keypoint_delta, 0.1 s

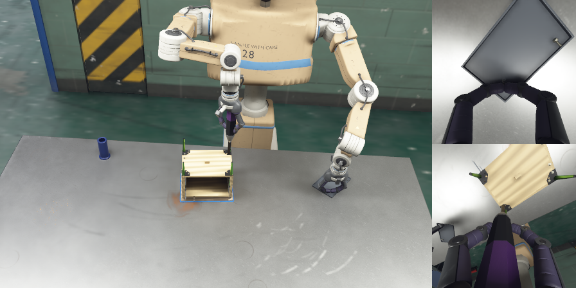R 84 1141 1381, 4 100 6, -82 0 58, 26, tips 0 -26 145, 0 17 145. L 500 1414 1316, 0 99 14, 100 -1 4, 0, tips 0 7 130, 0 -6 130. Base. Camera 1416, 2 66 75, 100 -3 0

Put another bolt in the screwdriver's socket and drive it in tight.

R500497500486499510511499492t500526489i500463479 L500492500504501500495501500t500497498i500504497 B500500500
